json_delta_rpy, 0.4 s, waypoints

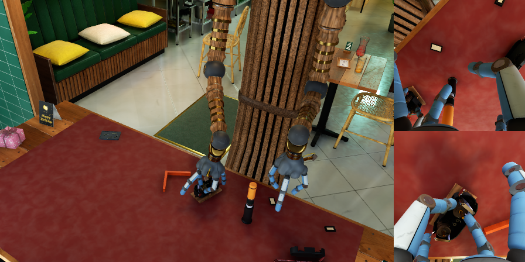R 550 -52 67, 12 -16 -98, -49 -87 8, 26, tips 0 -21 178, 115 0 177, 0 25 178, -116 0 177. L 475 301 192, 0 0 -100, -12 99 0, 55, tips 0 37 179, 145 0 158, 0 -37 179, -146 0 157. Base. Camera 1633 504 1267, -71 -40 -58, -51 86 4

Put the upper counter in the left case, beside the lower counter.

{"right": {"position": {"x": 0.4, "y": -1.3, "z": -6.0}, "rotation": {"roll": 0.0, "pitch": 0.4, "yaw": -0.2}, "grip": 0.06, "thumb": {"thumb_x": 0.0, "thumb_y": 12.3, "thumb_z": -6.4}, "index": {"index_x": -0.2, "index_y": 0.0, "index_z": 0.1}, "middle": {"middle_x": -1.2, "middle_y": -17.9, "middle_z": -9.0}, "ring": {"ring_x": 1.2, "ring_y": 0.3, "ring_z": 0.6}}, "left": {"position": {"x": 0.0, "y": 0.1, "z": 0.0}, "thumb": {"thumb_x": 0.0, "thumb_y": 0.1, "thumb_z": 0.1}, "index": {"index_x": 0.2, "index_y": 0.0, "index_z": -0.2}, "middle": {"middle_x": 0.0, "middle_y": 0.2, "middle_z": 0.1}, "ring": {"ring_x": -0.1, "ring_y": 0.0, "ring_z": 0.3}}, "base": {"forward": 0.1, "left": 0.1, "turn_left": 0.0}}
